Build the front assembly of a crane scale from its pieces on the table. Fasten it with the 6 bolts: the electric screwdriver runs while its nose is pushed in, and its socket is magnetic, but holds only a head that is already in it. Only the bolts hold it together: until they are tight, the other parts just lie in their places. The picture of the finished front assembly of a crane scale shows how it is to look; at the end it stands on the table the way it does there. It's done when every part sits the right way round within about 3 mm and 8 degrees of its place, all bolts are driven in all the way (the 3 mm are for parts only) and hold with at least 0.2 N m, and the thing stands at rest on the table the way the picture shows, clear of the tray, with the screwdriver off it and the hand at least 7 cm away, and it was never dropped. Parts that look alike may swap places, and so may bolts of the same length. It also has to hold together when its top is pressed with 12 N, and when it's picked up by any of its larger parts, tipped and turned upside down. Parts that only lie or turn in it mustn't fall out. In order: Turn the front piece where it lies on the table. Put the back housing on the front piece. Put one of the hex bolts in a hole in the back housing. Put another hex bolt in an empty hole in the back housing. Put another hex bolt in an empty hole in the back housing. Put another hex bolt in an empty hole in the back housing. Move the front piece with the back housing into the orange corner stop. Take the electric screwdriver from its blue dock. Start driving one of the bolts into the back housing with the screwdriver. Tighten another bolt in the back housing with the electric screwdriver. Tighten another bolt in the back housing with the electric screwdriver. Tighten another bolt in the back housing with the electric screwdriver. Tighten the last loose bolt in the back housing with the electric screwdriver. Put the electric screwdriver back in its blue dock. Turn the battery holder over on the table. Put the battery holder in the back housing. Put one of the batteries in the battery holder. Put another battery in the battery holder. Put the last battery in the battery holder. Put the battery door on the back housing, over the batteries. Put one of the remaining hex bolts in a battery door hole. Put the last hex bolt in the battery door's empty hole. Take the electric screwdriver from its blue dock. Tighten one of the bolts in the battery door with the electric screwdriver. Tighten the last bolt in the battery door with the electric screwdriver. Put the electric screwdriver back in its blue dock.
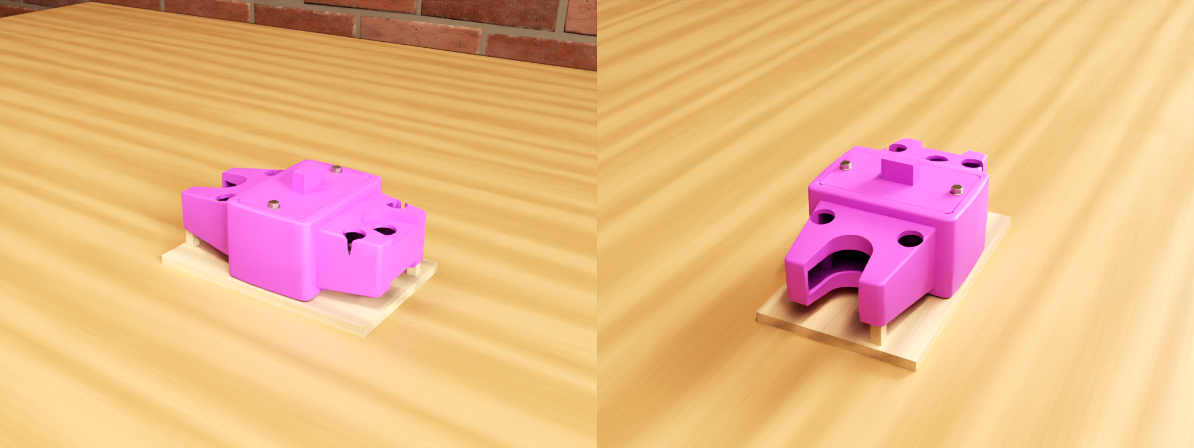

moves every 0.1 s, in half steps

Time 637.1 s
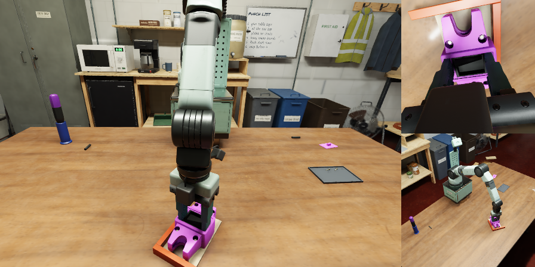C523 R502590335501600500412501547054e505468387

hold
hold
hold
R506508498499500498500
R506504498
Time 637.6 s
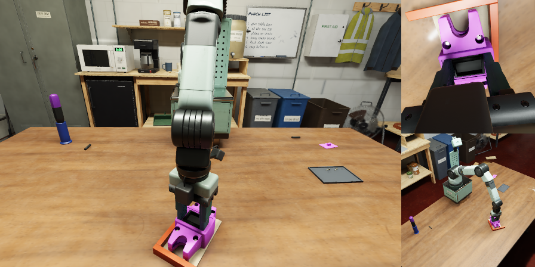C523 R502590335500600500412500547048e506468387

R504486499
R502458499
R500446500
R500466500
hold
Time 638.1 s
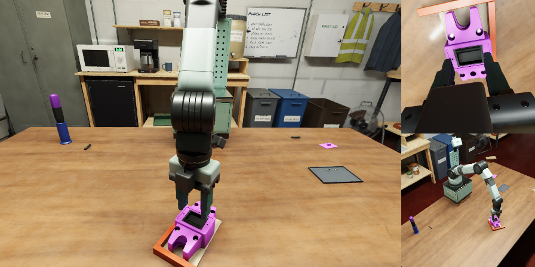C523 R502582335501600500412501547048e506462390

hold
hold
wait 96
R507492508500500500510
R518476523500498500500
R535466541
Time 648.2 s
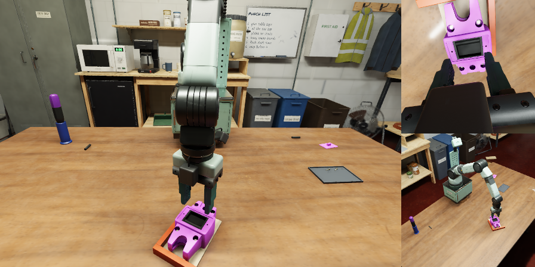C523 R505579339501600500411501546057e506460392

R549468559500496500500
R559478569500494500500
R565484569500494500500
R570486569500494500500
R568488570500492500500
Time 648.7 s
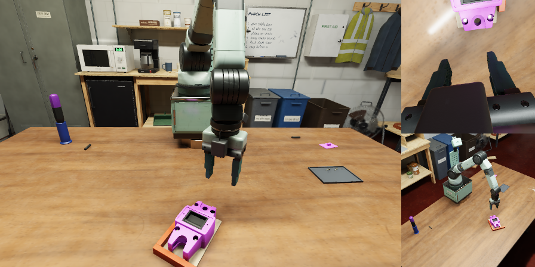C523 R521573357501600499409501542058e516448402

R569492574500492500500
R567494575502492499500
R567496575502492499500
R570500578500492500500
R571504580501490502500
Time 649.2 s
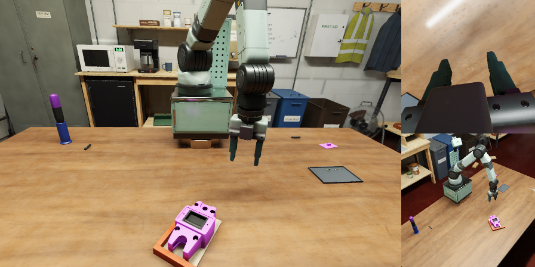C523 R539572377501600500406501535058e527442412

R568504576501490502500
R567502575500490500500
R568502578502490499500
R567502579502490499500
R566502577500490500500
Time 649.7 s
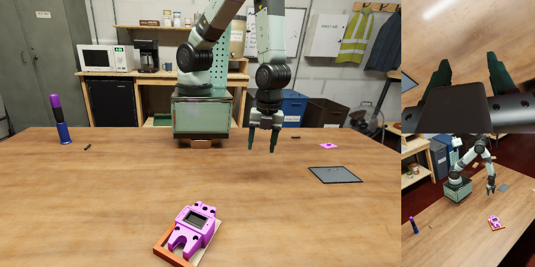C523 R557573397500600500403500526058e539440424

R568502576500490500500
R569504574500492500500
R568506576500490500500
R565506575500490500500
R565508573502490499500
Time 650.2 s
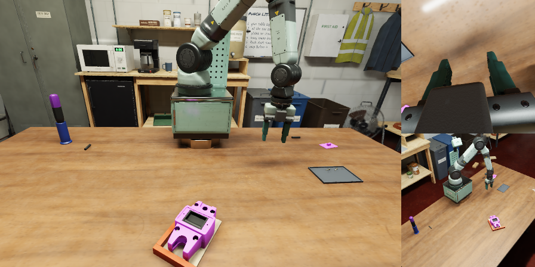C523 R573574415500600500402500518058e551440438

R569508574502490499500
R570508571500490500500
R571508573499490498500
R567508575499492498500
R563506576500492500500
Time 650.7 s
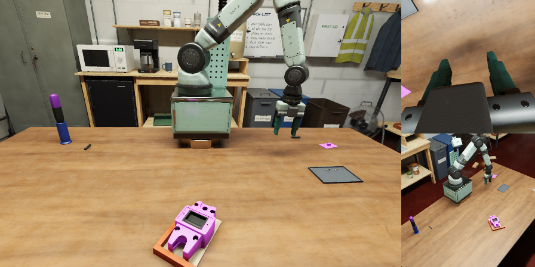C523 R593577437500600500400500509058e562444453

R561508576502490499500
R565512575502492499500
R570516576500492500500
R565518575500492500500
R562520572500492500500
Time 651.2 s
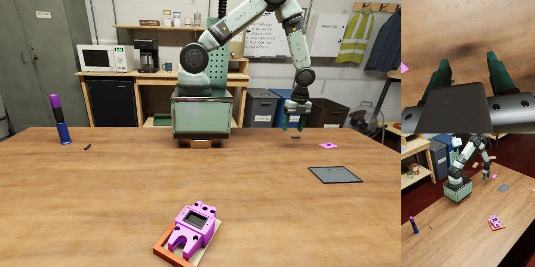C523 R608580455500600500400500502058e570450468

R565522573500492500500
R562522572500494500500
R560526571501494497500
R549532559
R534538545500496500500
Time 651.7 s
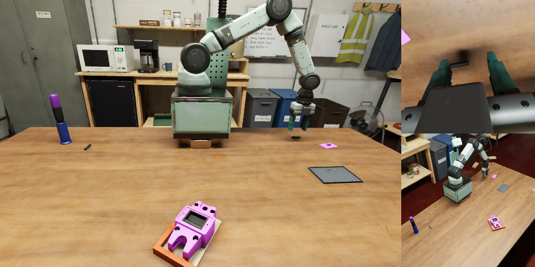C523 R624588475500600500400500496058e577462480

R522534528
R511518513
hold
R500500500
hold
hold
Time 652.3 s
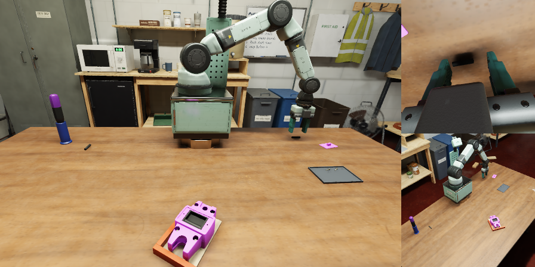C523 R626591477500600500400500495058e579467483

hold
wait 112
R507510508500498500500
R518534523500494500500
R523548530502494499500
R515544518
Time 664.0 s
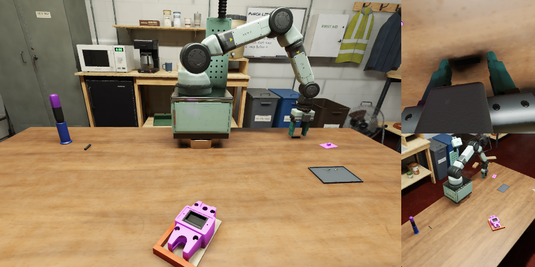C523 R630598482500600501400500492058e582473484

R506528504499498498500
R500516500
R500508500
R502504499
hold
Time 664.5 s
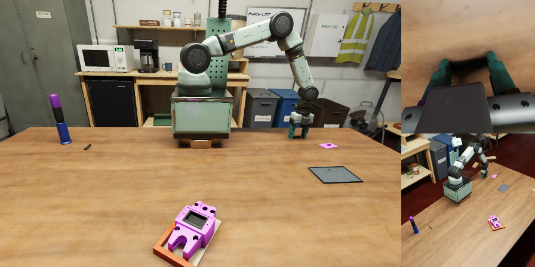C523 R630601482500600500400500491058e583476485

R500500500
R500500500500500500477
hold
hold
hold
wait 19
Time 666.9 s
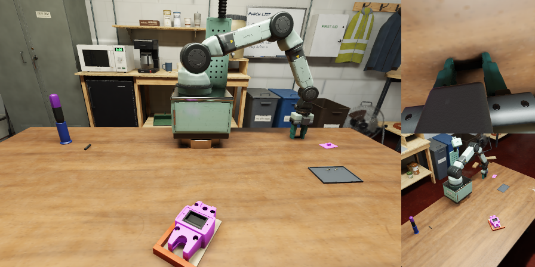C523 R630601482500600500400500491043e583476485

R494492496
R484474482
R469458464500502500500
R452454444501506502500
R440460429501506502500
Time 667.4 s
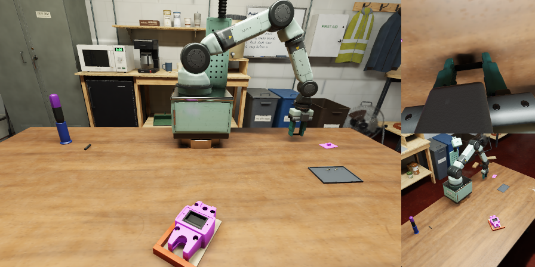C523 R624594475500600501400500493043e580467480

R435470425501506502500
R432476424501508502500
R429480420501508502500
R429482420500508500500
R432482422500508500500
